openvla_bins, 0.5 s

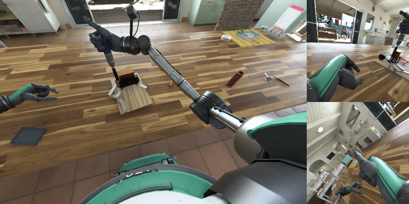R -254 -219 378, -87 42 -26, -50 -74 45, 0, tips 66 95 80, 22 35 64, 5 35 70, -11 30 65, -29 45 75. L -502 -36 519, 76 17 63, 4 95 -30, 7, tips 14 -31 124, 15 -63 125, 7 -44 74, -10 -40 66, -21 -39 59. Base. Head -14 49. Camera 505, 3 -55 -84

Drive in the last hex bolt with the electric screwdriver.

128 131 133 128 128 128 0 128 128 128 128 128 128 128 128 128 128 128 128 128 128 128 128 128 128 128 128 128 19 128 128 128 128 128 128 128 128 128 128 128 128 128 128 128 128 128 128 128 128
